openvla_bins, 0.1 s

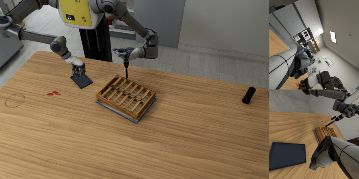R -362 -87 1403, -11 83 54, 99 9 8, 0, tips 19 45 123, 20 56 123, 7 48 68, -11 47 60. L -115 -241 1266, -94 -33 8, 28 -61 74, 0, tips 25 -83 120, 25 -85 101, 5 -35 63, -12 -32 58. Base. Camera 1816, -1 -68 -73

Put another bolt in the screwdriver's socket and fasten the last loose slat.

128 127 128 119 133 132 0 128 128 128 128 128 128 128 128 128 128 128 128 128 128 128 128 128 128 0 128 128 128 128 128 128 128 128 128 128 128 128 128 128 128
